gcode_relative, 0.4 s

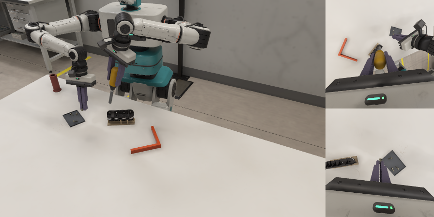R 455 -116 84, 19 1 -98, 6 -100 0, 4. L 469 79 273, -7 -32 -94, -31 -89 33, 36. Base. Camera 1291 561 799, -77 -25 -59, -30 95 -2

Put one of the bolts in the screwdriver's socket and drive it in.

T1 G91 G1 X0.6 Y25.6 Z4.8 A0.8 B-9.3 C24.4 S0.2
T2 G91 G1 X-0.3 Y-18.9 Z-4.3 A-4.4 B1.2 C0.2 S0.0
